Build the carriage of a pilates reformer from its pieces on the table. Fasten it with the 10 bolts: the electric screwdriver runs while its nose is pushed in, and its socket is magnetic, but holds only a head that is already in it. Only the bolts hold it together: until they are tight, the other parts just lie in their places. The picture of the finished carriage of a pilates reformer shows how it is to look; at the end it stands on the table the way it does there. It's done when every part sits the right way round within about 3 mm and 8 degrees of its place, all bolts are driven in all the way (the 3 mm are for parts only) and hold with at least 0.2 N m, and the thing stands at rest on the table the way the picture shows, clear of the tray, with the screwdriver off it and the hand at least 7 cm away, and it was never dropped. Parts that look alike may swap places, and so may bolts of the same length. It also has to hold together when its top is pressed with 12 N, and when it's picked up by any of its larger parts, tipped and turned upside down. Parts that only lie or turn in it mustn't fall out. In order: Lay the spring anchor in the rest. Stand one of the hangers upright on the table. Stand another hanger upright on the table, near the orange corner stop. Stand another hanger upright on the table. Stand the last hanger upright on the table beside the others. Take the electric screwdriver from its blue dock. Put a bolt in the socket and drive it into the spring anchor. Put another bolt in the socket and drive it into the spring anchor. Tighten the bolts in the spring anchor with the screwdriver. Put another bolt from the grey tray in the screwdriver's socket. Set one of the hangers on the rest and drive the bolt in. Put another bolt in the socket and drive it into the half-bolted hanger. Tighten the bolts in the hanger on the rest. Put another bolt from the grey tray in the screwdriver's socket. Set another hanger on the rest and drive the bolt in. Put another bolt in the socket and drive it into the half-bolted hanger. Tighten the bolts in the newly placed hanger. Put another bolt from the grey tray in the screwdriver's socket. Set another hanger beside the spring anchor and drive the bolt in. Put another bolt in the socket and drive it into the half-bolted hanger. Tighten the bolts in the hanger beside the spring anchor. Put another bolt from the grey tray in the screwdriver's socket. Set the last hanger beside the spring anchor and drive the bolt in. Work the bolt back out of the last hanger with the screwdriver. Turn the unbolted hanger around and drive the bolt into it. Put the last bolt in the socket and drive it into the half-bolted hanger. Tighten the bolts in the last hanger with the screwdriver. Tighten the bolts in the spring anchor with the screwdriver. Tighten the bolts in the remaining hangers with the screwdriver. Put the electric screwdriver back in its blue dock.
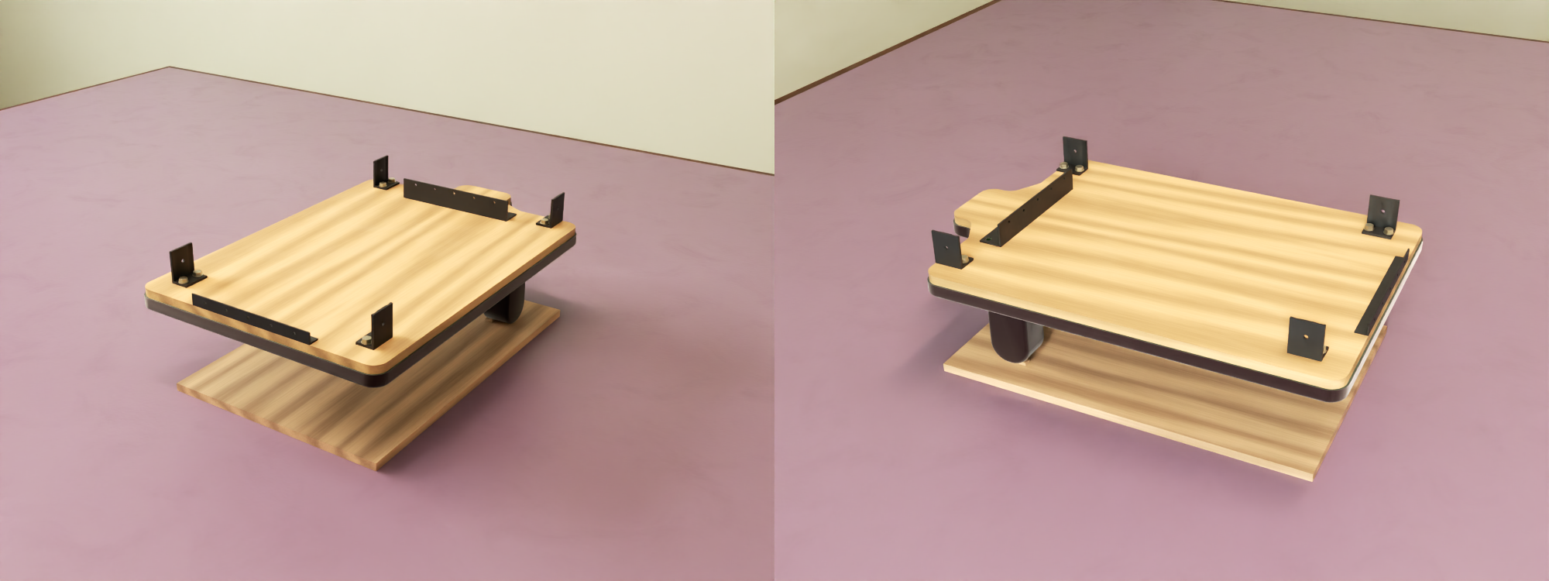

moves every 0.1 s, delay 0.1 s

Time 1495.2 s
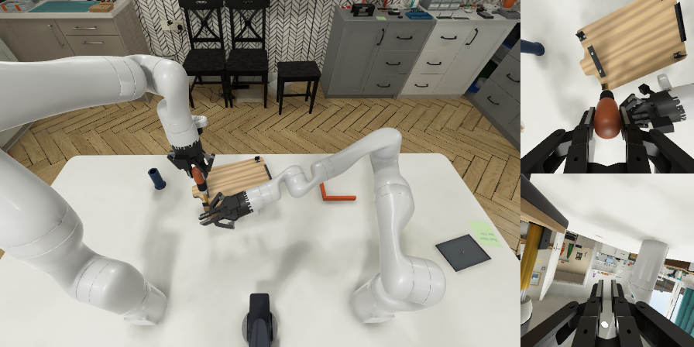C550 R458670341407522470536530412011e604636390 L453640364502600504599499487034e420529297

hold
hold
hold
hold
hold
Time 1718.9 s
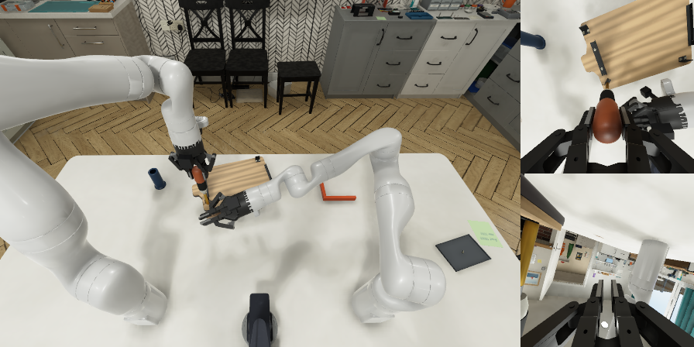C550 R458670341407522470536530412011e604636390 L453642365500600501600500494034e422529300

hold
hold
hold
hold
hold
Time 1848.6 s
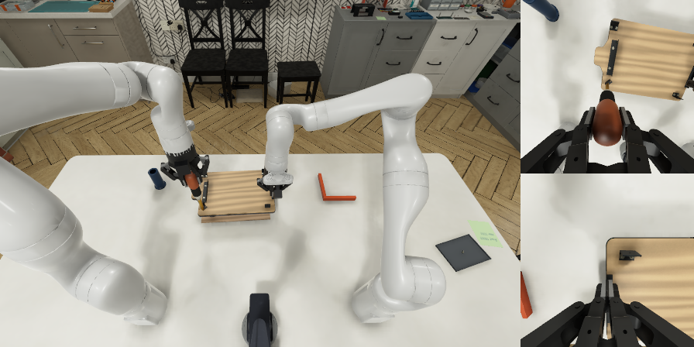C550 R514680374500600500400500493001e592584379 L449643359501600500597499523034e420529294

hold
hold
hold
hold
hold
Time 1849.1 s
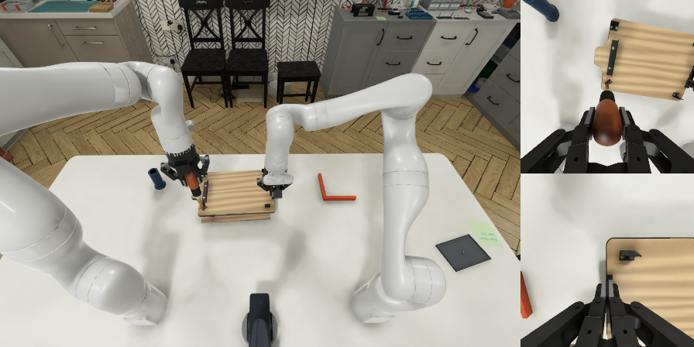C550 R514680374500600500400500493001e592584379 L449643359501600500597499523034e420529294

hold
hold
hold
hold
hold
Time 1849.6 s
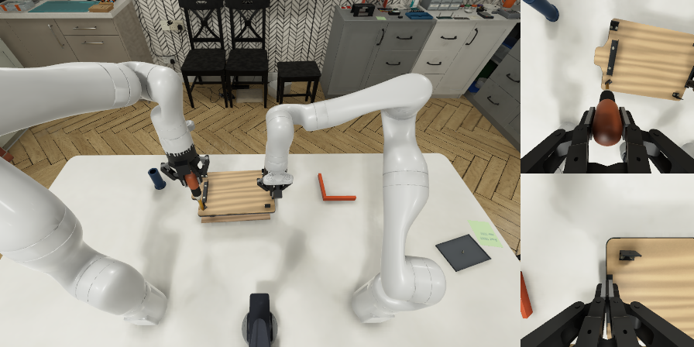C550 R514680374500600500400500493001e592584379 L449643359501600500597499523034e420529294

hold
hold
hold
hold
hold
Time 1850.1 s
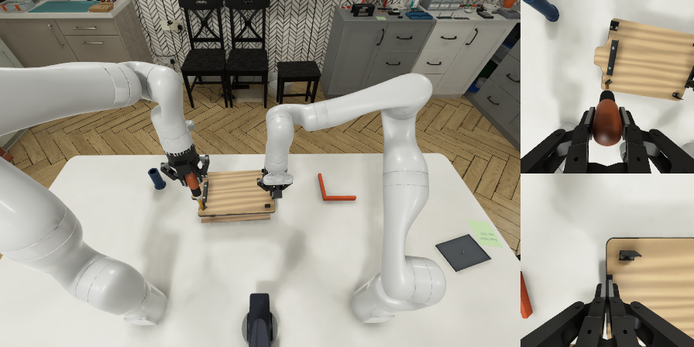C550 R514680374500600500400500493001e592584379 L449643359501600500597499523034e420529294

hold
hold
hold
hold
hold
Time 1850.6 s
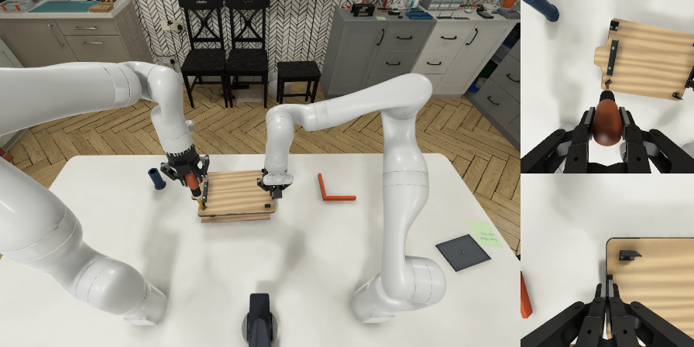C550 R514680374500600500400500493001e592584379 L449643359501600500597499523034e420529294

hold
R504502501 L497496499
R505502501 L497495499
L496495500
L495495500
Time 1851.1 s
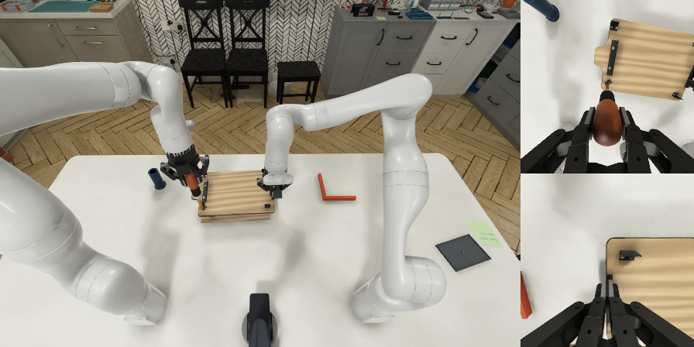C550 R514680374500600500400500493001e592585379 L449642359500600500597500523034e420529294

R506502502
R507503502
L496496499
hold
L495496499
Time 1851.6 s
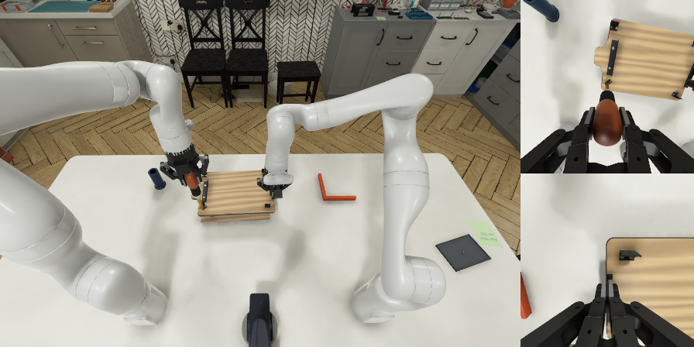C550 R514679374499600500400499493001e592584379 L449642359501600500597499523034e420529294

hold
hold
hold
hold
hold
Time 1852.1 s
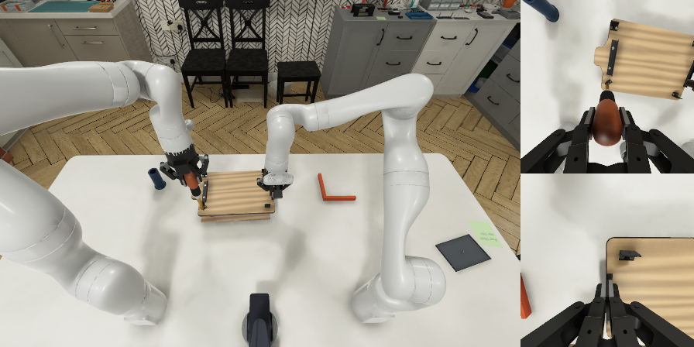C550 R514679374499600500400499493001e592584379 L449642359501600500597499523034e420529293

hold
hold
hold
hold
hold
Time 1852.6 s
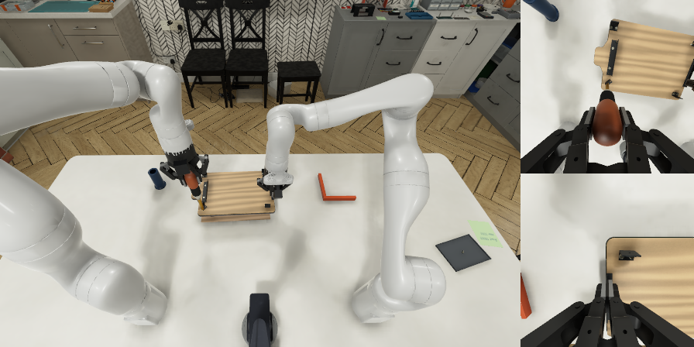C550 R514679374499600500400499493000e592584379 L449642359501600500597499523034e420529294

hold
hold
hold
hold
hold
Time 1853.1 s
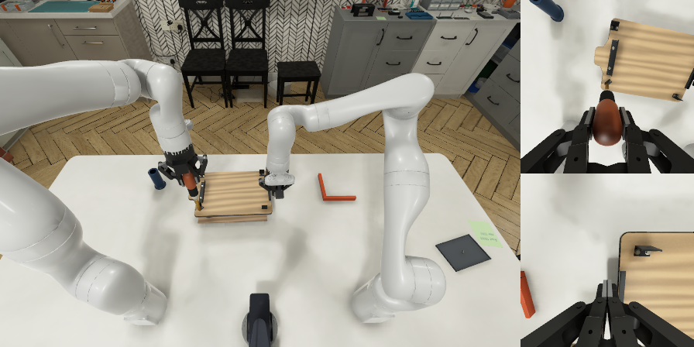C550 R515680375501600501400501493000e592584379 L448642358498600499597502523034e420529294

hold
hold
hold
hold
hold
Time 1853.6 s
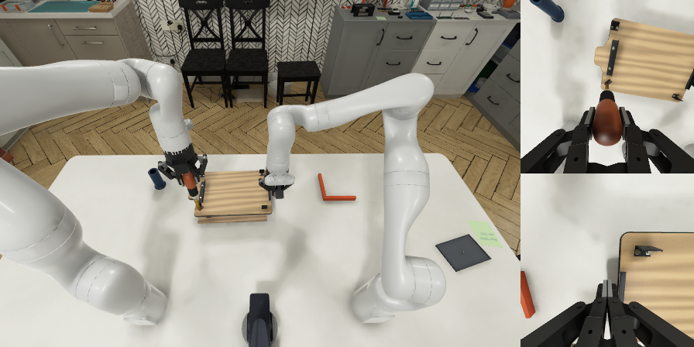C550 R515680374501600501400501493000e592584379 L448641359498600499597502523034e420529294

hold
hold
hold
hold
hold
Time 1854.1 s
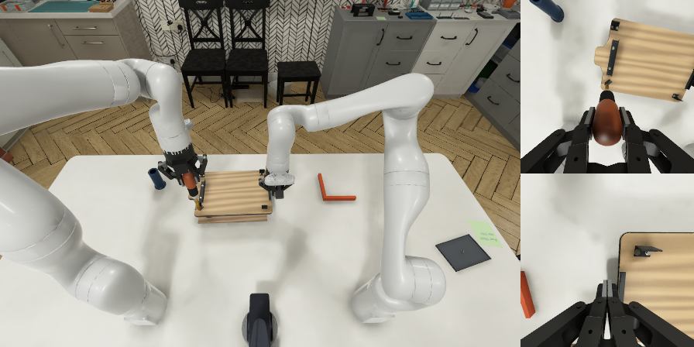C550 R515680374501600501400501493000e592584379 L448641359499600499597501523034e420529294

hold
hold
hold
hold
hold
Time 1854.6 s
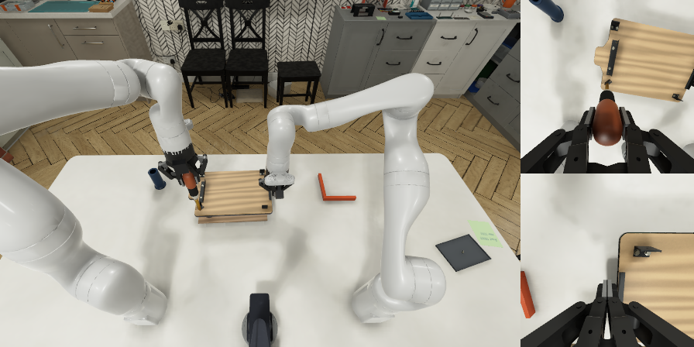C550 R515680374501600501400501493000e592584379 L448641359499600499597501523034e420529294

hold
hold
hold
hold
hold
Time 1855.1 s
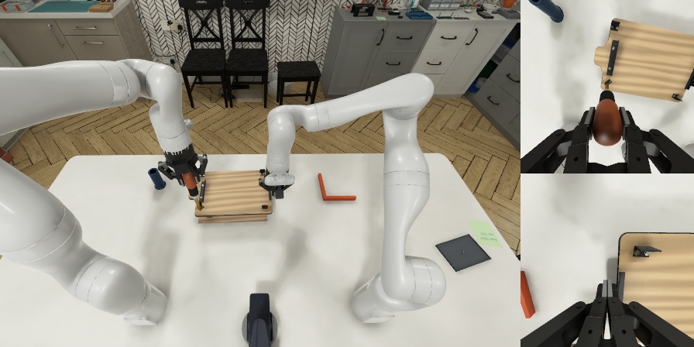C550 R515680374501600501400501493000e592584379 L448641359499600500597501523034e420529293

hold
hold
hold
hold
hold
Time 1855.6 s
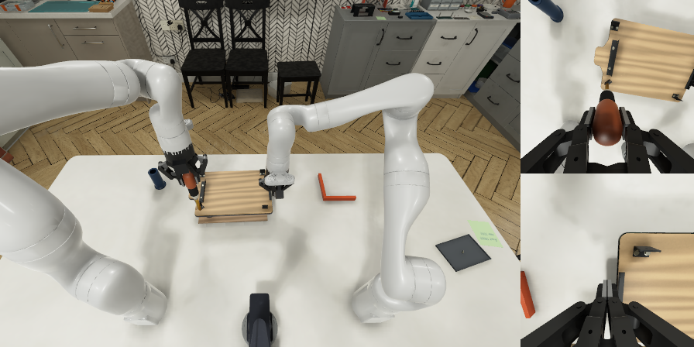C550 R515680374501600501400501493000e592584379 L448641359499600500597501523034e420529294

hold
hold
hold
hold
hold
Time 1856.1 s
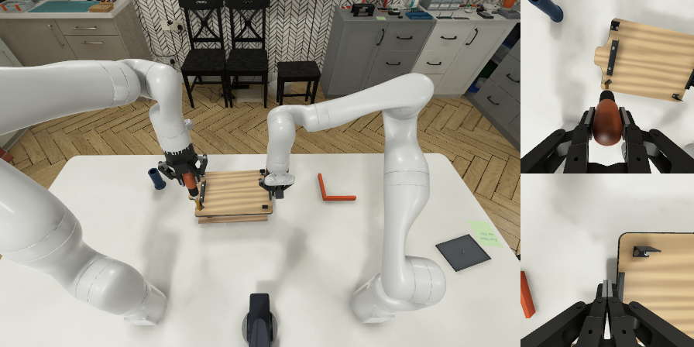C550 R515680374501600501400501493000e592584379 L448641359499600500597501523034e420529294

hold
hold
hold
hold
hold
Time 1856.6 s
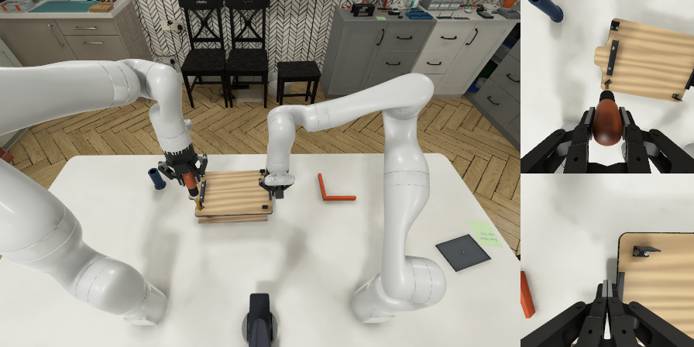C550 R515680374501600501400501493000e592584379 L448641359499600500597501523034e420529294

hold
hold
hold
hold
hold
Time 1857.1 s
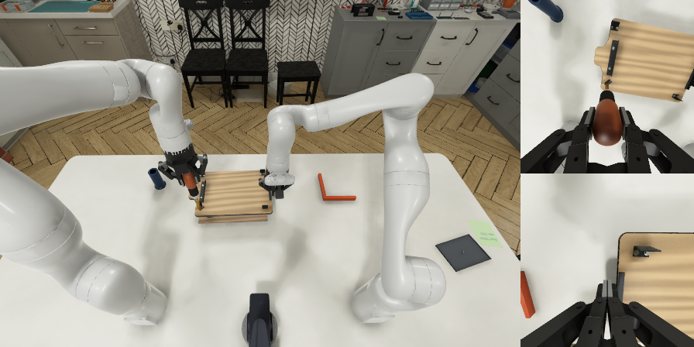C550 R515680374501600501400501493000e592584379 L448641359499600500597501523034e420529294

hold
hold
hold
hold
hold
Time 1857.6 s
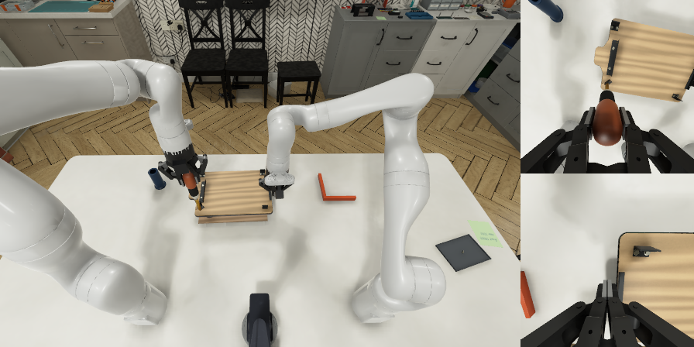C550 R515680374501600501400501493000e592584379 L448641359499600499597501523034e420529294

hold
hold
hold
hold
hold
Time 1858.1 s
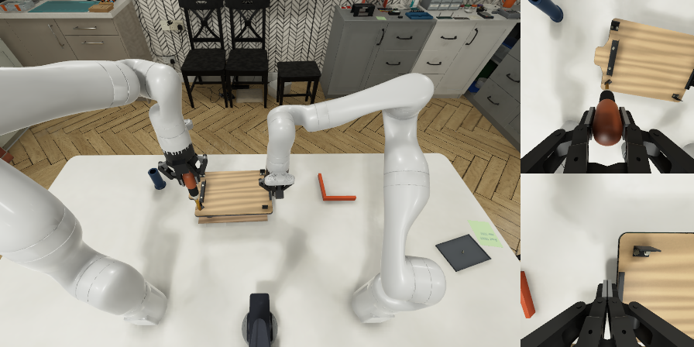C550 R515680374501600501400501493000e592584379 L448641359499600500597501523034e420529294

hold
hold
hold
hold
hold
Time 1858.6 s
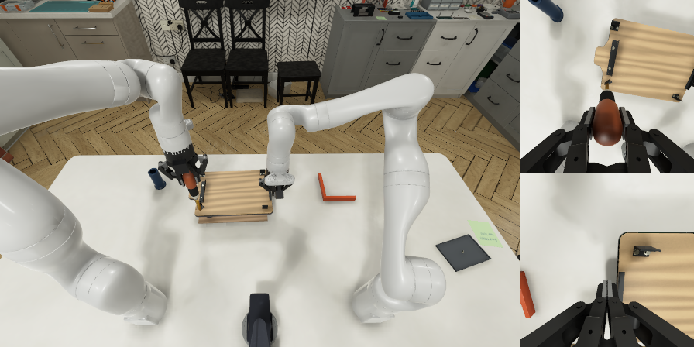C550 R515680374501600501400501493000e592584379 L448641359499600500597501523034e420529294

hold
hold
hold
hold
hold
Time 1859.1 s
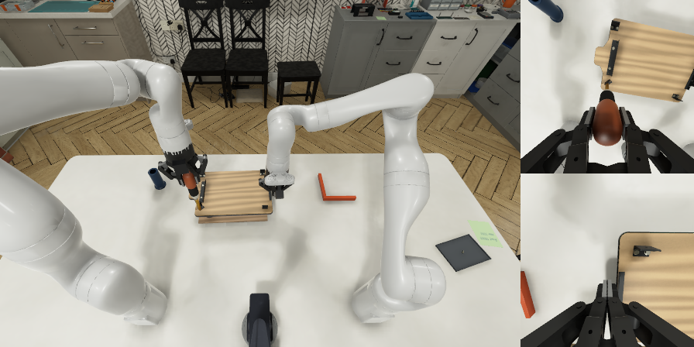C550 R515680374501600501400501493000e592584379 L448641359499600500597501523034e420529294

hold
hold
hold
hold
hold
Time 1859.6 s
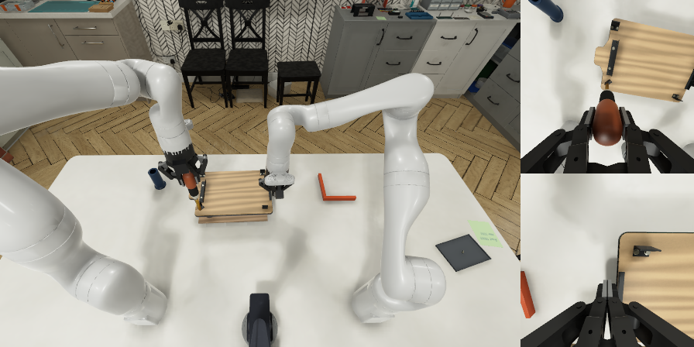C550 R515680374501600501400501493000e592584379 L448641359499600500597501523034e420529294

hold
hold
hold
hold
hold
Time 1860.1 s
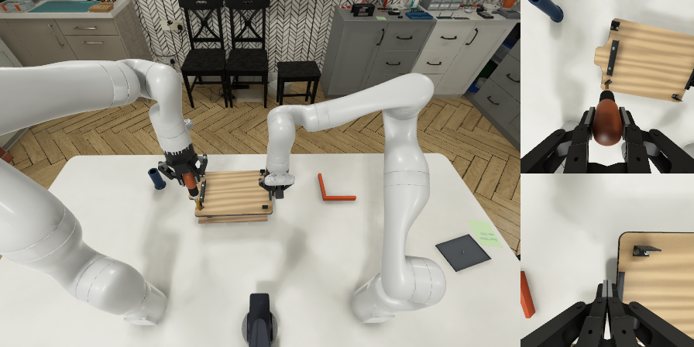C550 R515680374501600501400501493000e592584379 L448641359499600500597501523034e420529293

R501499500
R500500500 L500499500500500500500
hold
hold
hold
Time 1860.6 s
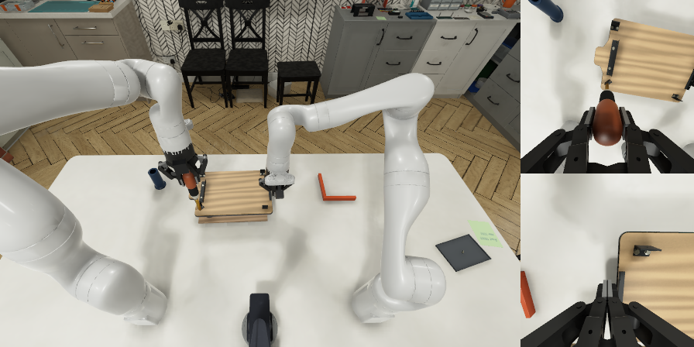C550 R515680374501600501400501493000e592584379 L448641359499600499597501523034e420529294

hold
hold
hold
hold
hold
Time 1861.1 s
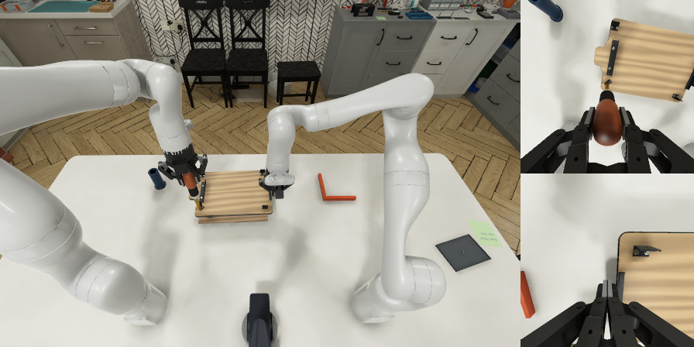C550 R515680374501600501400501493000e592584379 L448641359499600499597501523034e420529294

hold
R501499500
R504498501 L501499500501500500500
R506496501 L501499500501500499500
R506493502
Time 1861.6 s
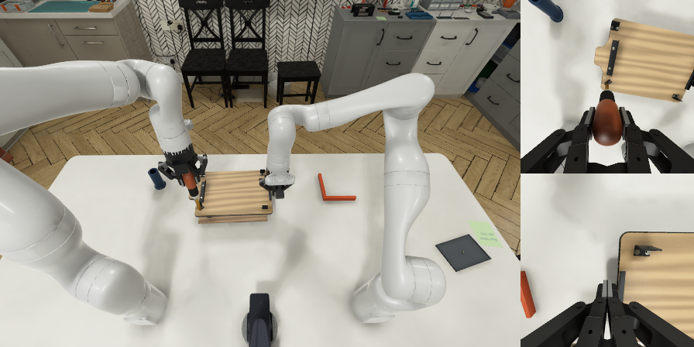C550 R516680375501600501400501493000e593584379 L448642359499600500597501523034e420529293

R504489502 L501500501
R502486501
R500484499
R500484500
R501485501
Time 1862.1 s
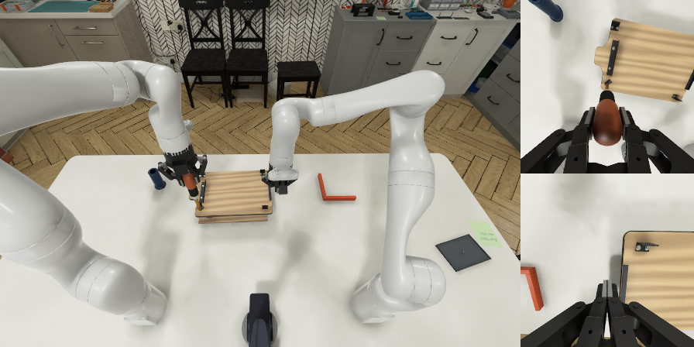C550 R518674375501600501400501493000e596581377 L448642359499600500597501523034e420529293

R501486501
R500489501
R500494500
hold
hold
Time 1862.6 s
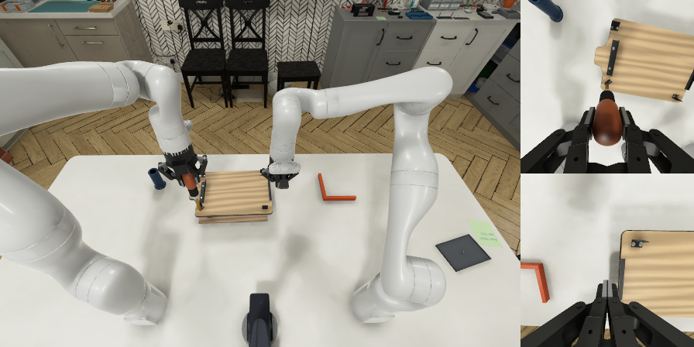C550 R518668375501600501400501493000e596578375 L448642359499600500597501523034e420529293

hold
hold
hold
hold
hold
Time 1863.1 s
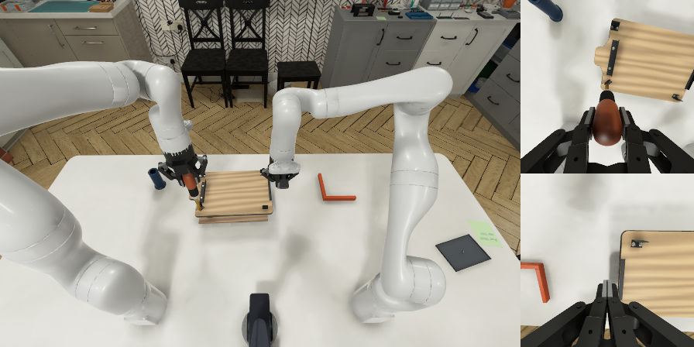C550 R518668375501600501400501493000e596578375 L448642359499600500597501523034e420529293

hold
L501499501
hold
hold
hold
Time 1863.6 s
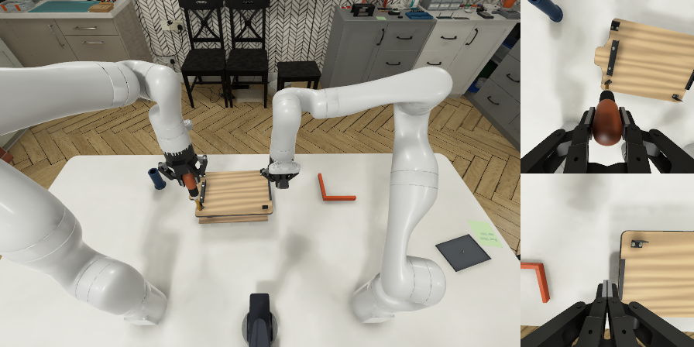C550 R518668375501600501400501493000e596578375 L448642359499600500597501523034e420529294

hold
hold
hold
hold
hold
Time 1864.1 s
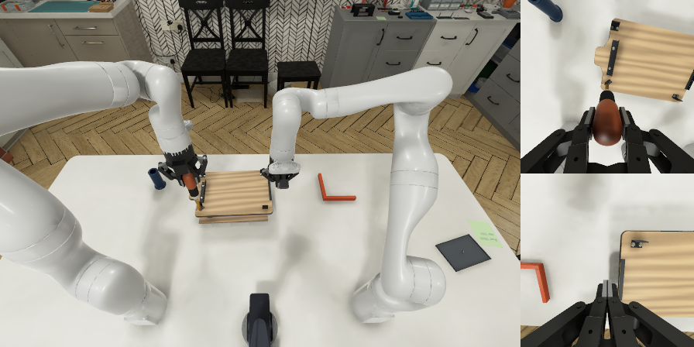C550 R518668375501600501400501493000e596578375 L448642359499600500597501523034e420529293

hold
hold
hold
hold
hold
